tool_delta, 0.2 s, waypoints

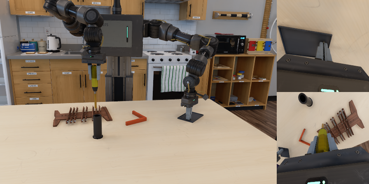R -214 248 1144, 1 100 0, -98 1 19, 29. L 293 485 1225, 0 100 0, -67 0 -74, 2. Base. Camera 503, 1 27 96, 100 -2 0

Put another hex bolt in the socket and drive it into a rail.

R500500499500500500471 L498511484497498506498 B500500500
